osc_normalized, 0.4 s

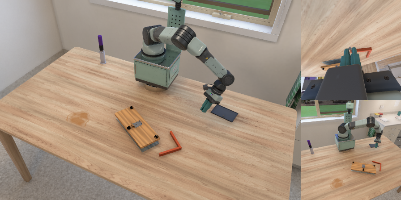R 243 413 126, 41 -30 -86, 59 81 0, 6. Camera 1369 608 1160, -68 -32 -66, -44 90 1

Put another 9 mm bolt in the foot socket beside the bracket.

[0.326, -0.451, 0.074, 0.192, 0.231, -0.202, 0.92]
